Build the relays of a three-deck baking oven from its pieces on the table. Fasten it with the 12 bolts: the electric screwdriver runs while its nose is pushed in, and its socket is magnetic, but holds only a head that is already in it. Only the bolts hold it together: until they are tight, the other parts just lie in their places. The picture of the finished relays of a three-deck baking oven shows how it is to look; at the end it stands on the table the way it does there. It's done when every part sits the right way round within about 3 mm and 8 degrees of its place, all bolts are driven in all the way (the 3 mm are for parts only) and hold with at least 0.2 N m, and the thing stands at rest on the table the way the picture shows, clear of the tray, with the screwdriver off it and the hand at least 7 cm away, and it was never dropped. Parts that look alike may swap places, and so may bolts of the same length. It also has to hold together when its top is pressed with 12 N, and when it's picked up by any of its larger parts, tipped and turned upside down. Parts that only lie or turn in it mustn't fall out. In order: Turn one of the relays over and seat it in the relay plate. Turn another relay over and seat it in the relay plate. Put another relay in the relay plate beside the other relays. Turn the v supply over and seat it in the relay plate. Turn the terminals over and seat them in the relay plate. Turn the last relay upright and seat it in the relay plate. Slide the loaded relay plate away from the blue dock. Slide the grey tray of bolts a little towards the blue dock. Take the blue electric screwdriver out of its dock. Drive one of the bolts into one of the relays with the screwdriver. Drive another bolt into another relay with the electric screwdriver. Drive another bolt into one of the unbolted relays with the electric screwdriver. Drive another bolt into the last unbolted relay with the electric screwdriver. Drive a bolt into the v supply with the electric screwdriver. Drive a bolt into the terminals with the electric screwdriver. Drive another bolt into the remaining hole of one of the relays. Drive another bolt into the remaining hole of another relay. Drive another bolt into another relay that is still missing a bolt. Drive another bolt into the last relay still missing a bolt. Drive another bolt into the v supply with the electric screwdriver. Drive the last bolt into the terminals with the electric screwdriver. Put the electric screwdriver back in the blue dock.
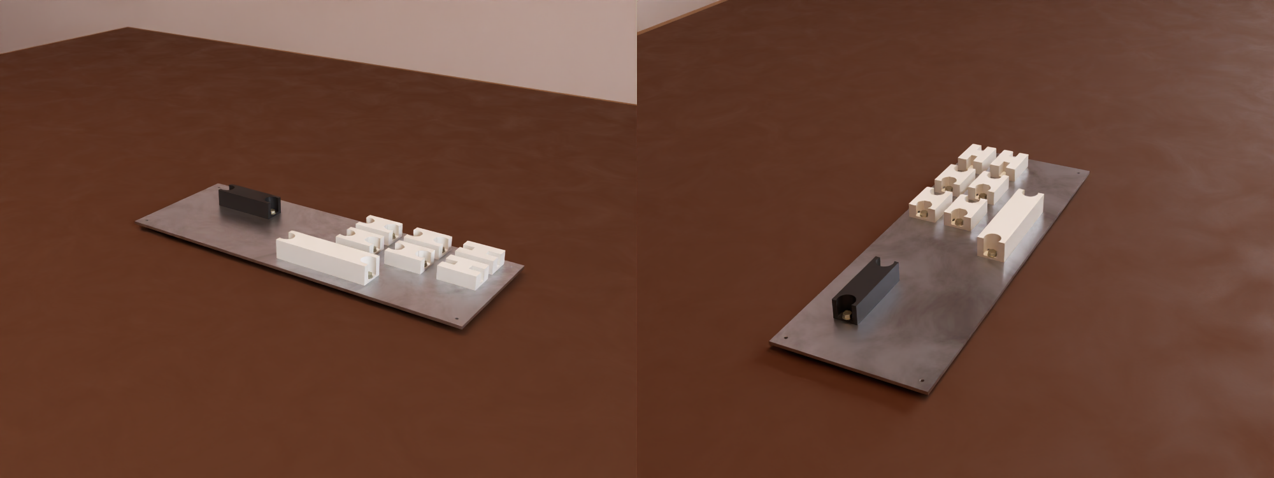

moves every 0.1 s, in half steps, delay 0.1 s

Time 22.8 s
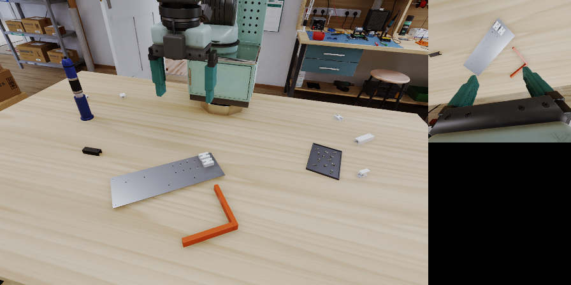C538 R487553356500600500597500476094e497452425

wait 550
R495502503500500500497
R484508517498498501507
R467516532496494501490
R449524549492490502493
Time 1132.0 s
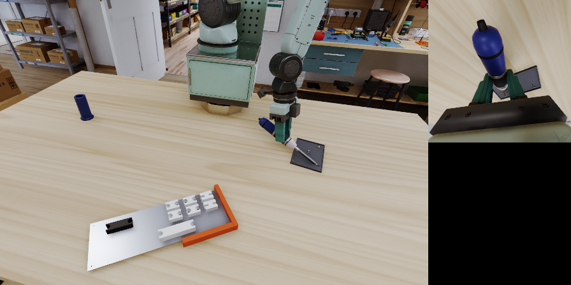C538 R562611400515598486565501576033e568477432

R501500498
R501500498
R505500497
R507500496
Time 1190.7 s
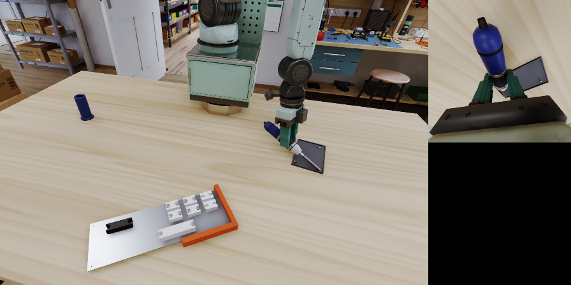C538 R564611394512599488571500571033e553474419

hold
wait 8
R505500495
R501498498
R497490503
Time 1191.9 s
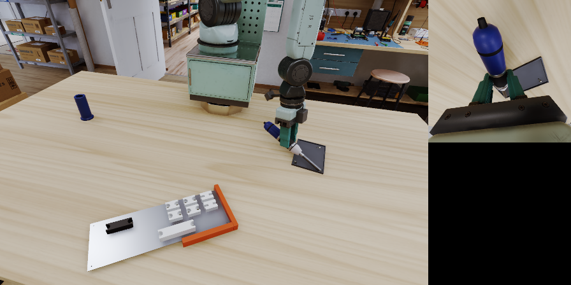C538 R565611394512599488571500571033e553474419

R491480506
R492466508
R496464507
R498478501
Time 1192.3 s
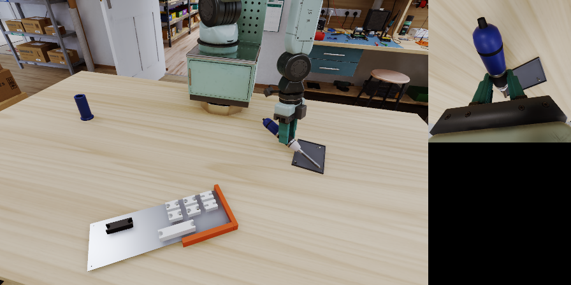C538 R563607395512598487571501570033e550470421

hold
hold
hold
hold
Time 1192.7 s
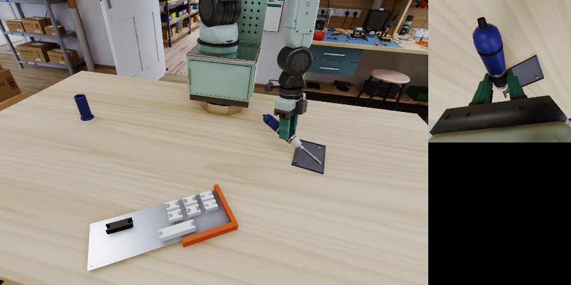C538 R563605395512598487571500570033e547468421

hold
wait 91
R497498497499498502500
R487494476496494507500
R477490452493488514500
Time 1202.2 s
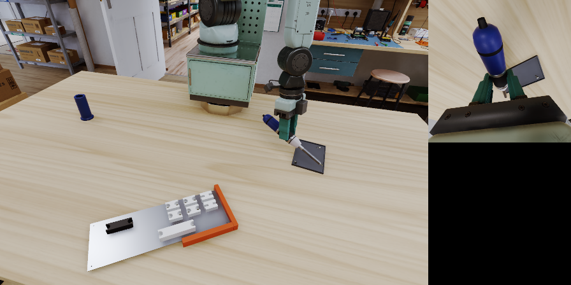C538 R562605394510599487570502571033e547468421

R465486433491484521500
R457484423488480526500
R454482419488480526500
R451480418489480528500
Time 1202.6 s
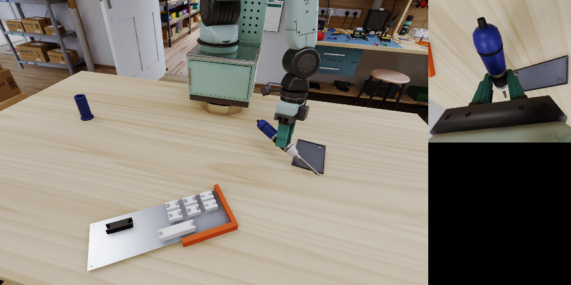C538 R554602379496598480558518579033e536468414

R445476419491480529500
R442474422494480531500
R441472427494482533500
R439470427497484534500e485514483
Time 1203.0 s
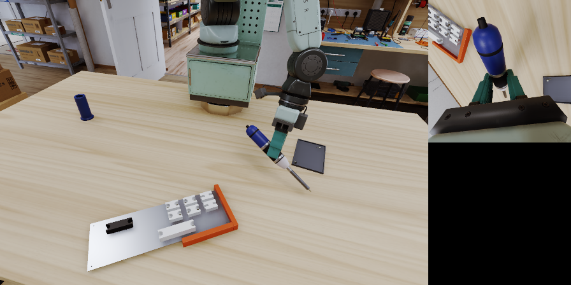C538 R542597362478594473540534585033e531470410

R436468430499484533500
R431468434501484533500
R427468437505486534500
R429470442507490533500
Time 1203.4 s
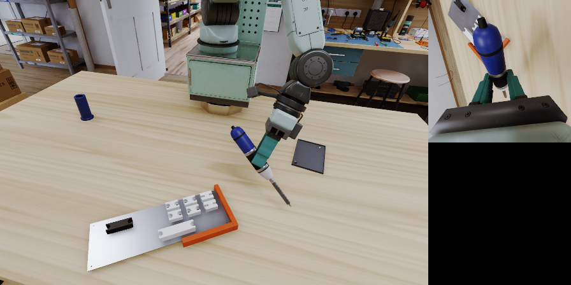C538 R527590347459586470520541589033e528473407

R428470447509490535500
R427470453509492535500
R428474461513494534500
R424474464515494533500
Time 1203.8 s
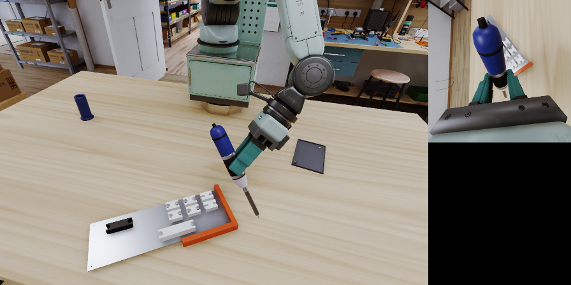C538 R512584336440575473504537593033e526479403

R423478469517496533500
R429480474518500530500
R425482476522502529500
R427486484524502527500
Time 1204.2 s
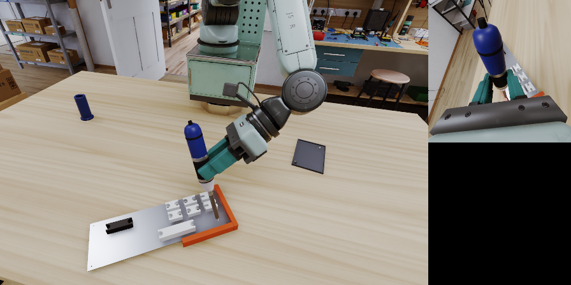C538 R495580330424562482496523597033e524486398

R427488491524504527500
R434494495523506523500
R450510499517506518500
R471520501509504512500
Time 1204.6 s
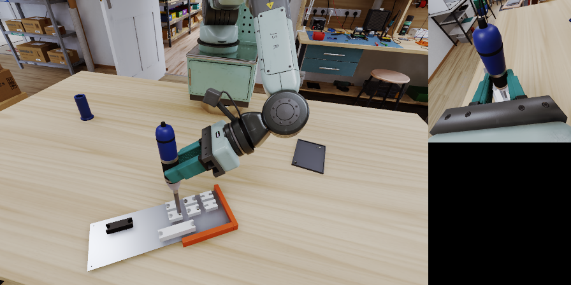C538 R480578328413550495497504600033e521496393

R488514501504502507500
hold
hold
hold
hold
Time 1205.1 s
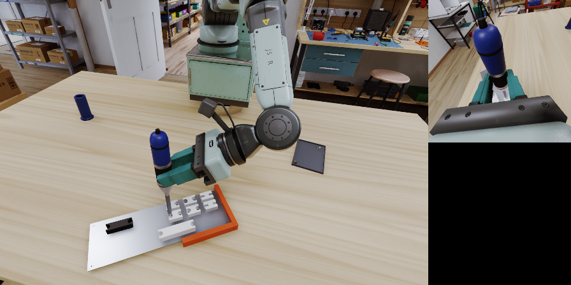C538 R478581328411546498498501600033e521502391

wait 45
R500502500
R499506502
R499508502
R499508502
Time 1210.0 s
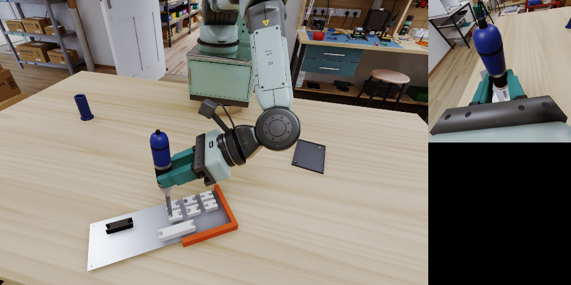C538 R478582328411546498498501600033e521502391

R500508500
R500510500
R500508500
R500506500
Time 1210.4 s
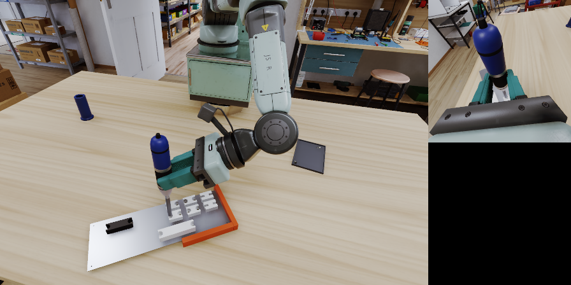C538 R477584328411546498498501600033e521504391

R502504499
R502504499
R500506500
R500508500
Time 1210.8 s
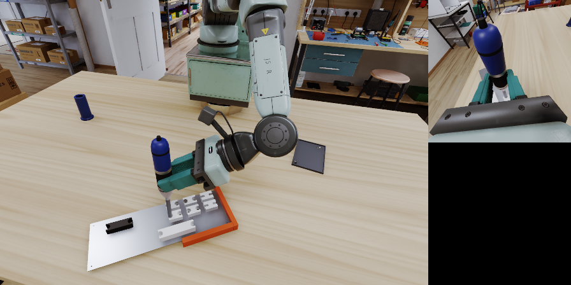C538 R477585328411546498498501600033e521505390

hold
hold
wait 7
R501506502
R499506502
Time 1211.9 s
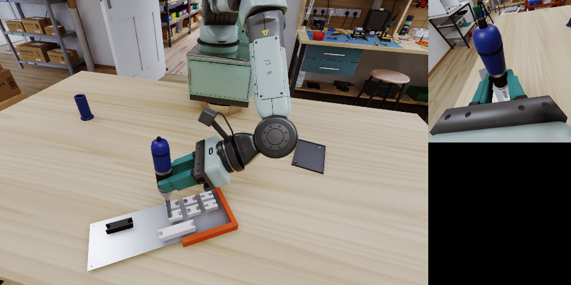C538 R477585328411546498498501600033e521505390

hold
hold
R500506500
R502506501
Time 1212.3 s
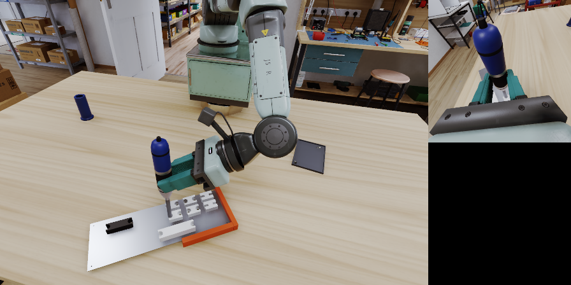C538 R477585328411546498498501600033e521505390

hold
R503506503
R501506504
hold
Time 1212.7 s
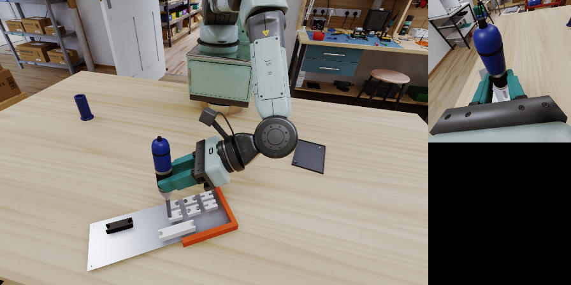C538 R477585328411545498498501600033e521505390

R500506500
hold
hold
R500506500
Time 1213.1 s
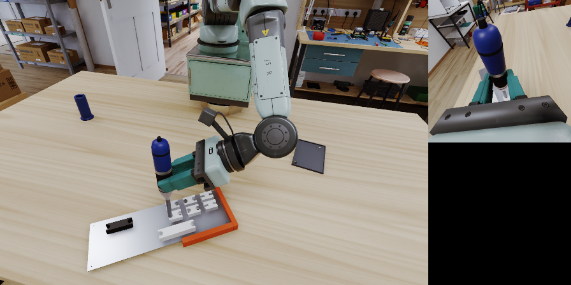C538 R478585328411546498498501600033e521505390

hold
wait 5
R500502500
R500504500
R500506500
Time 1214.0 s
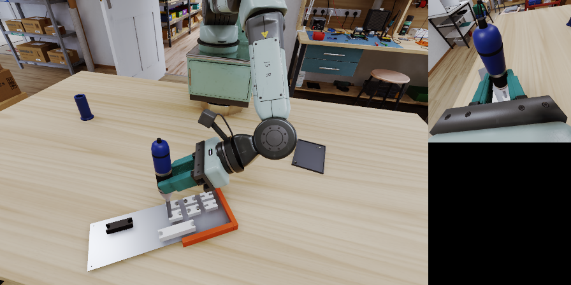C538 R477586328411546498498501600033e521506390

R500508500
R500508500
R500508500
hold
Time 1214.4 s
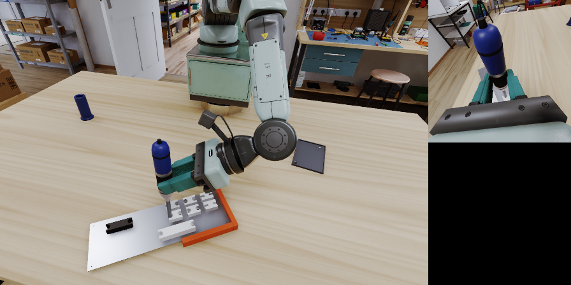C538 R477587328411546498498501600033e521506390

R500508500
hold
hold
hold
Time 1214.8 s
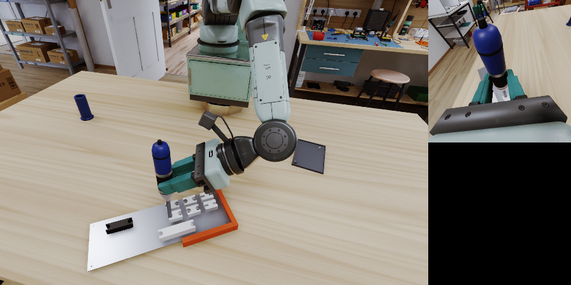C538 R477587328411545498498500600033e521507390

hold
R500508500
hold
hold
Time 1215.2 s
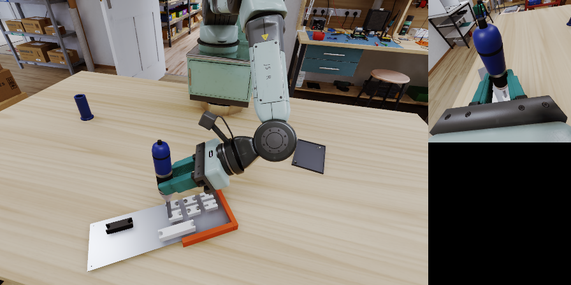C538 R478587328411545498498500600033e521507390

hold
R500508500
hold
hold
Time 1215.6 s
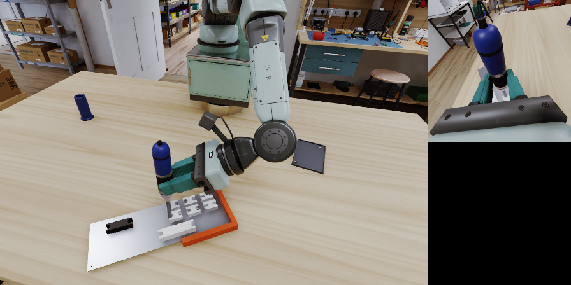C538 R478588328411545498498500600033e521507390

hold
R500506500
hold
hold
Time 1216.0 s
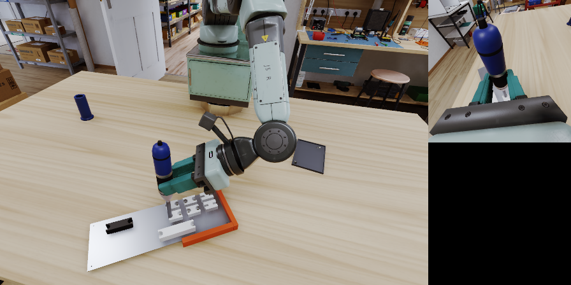C538 R478588328411545498498500600033e521507390

hold
R500508500
hold
hold
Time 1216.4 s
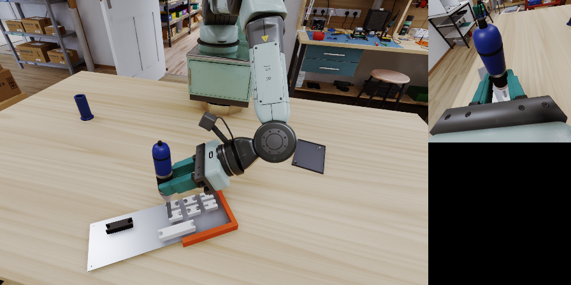C538 R478588328411545498498501600033e521507390

R500506500
hold
hold
hold
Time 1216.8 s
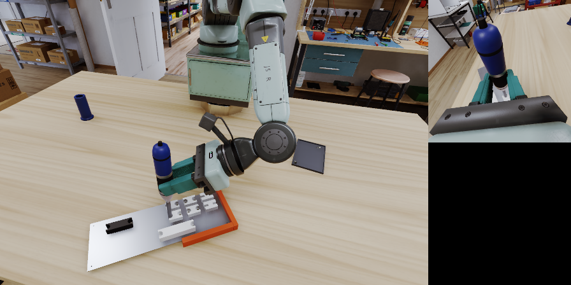C538 R478588328411545498498501600033e521507390

hold
R500506500
hold
hold
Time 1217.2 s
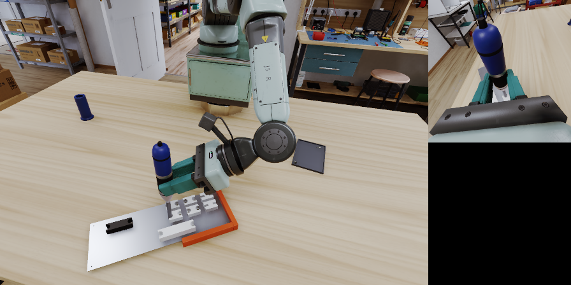C538 R478588328411545498498500600033e521507390

hold
hold
hold
hold
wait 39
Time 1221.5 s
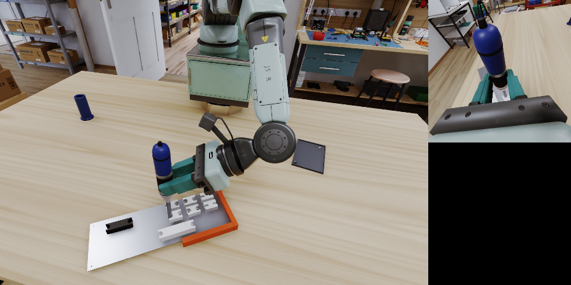C538 R478588328411545498498500600033e521507390

hold
hold
hold
hold
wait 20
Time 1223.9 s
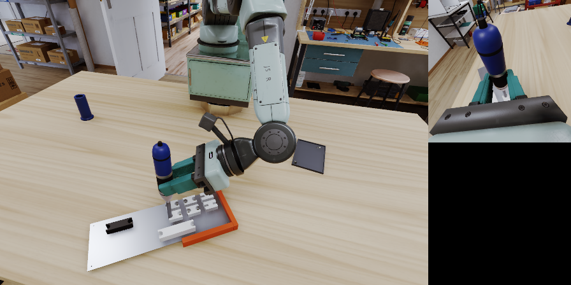C538 R478588328411545498498500600033e521507390

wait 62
R496500499501500496500
R491496498502500491500
R482498494504500484500
R473502491508500475500
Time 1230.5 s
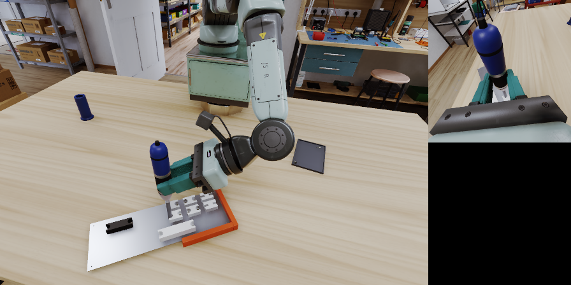C538 R477587328412548498498500600033e520506390

R465506486512500468500
R463508487512500468500
R465510486512500468500
R465512486512498468500
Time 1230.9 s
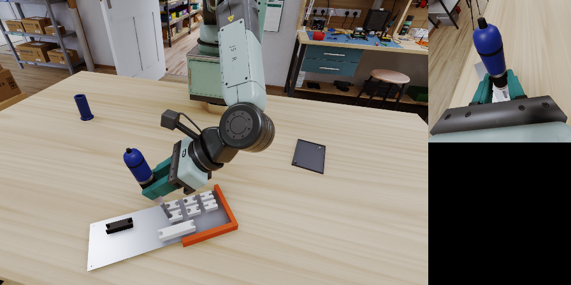C538 R470588325425566504497492600033e507503390

R470508487509498473500
R477502490507500481500
R477486490503500489500
R477472492500500494500
